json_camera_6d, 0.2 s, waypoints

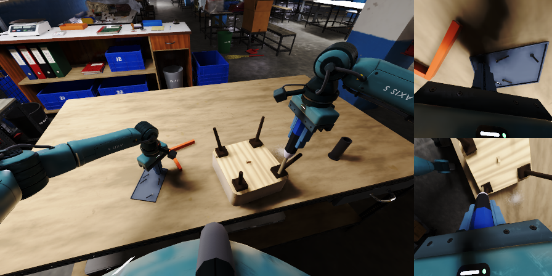R 250 3 478, 0 73 68, -14 -68 72, 32. L -197 134 701, 0 73 68, -55 57 -61, 2. Base. Head 2 43. Camera 592, 0 -73 -68
{"right": {"position": [0.250, 0.003, 0.478], "rotation": [-0.990, 0.094, -0.106, -0.142, -0.678, 0.722], "gripper": 0.032}, "left": {"position": [-0.197, 0.134, 0.701], "rotation": [0.838, 0.371, -0.401, -0.546, 0.574, -0.610], "gripper": 0.002}, "base": [0.000, 0.000, 0.000], "head": [0.036, 0.752]}

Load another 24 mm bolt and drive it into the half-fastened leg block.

{"right": {"position": [0.250, 0.007, 0.482], "rotation": [-0.990, 0.092, -0.108, -0.142, -0.675, 0.724], "gripper": 0.000}, "left": {"position": [-0.197, 0.136, 0.702], "rotation": [0.837, 0.370, -0.402, -0.547, 0.573, -0.610], "gripper": 0.005}, "base": [0.000, 0.000, 0.000], "head": [0.039, 0.752]}
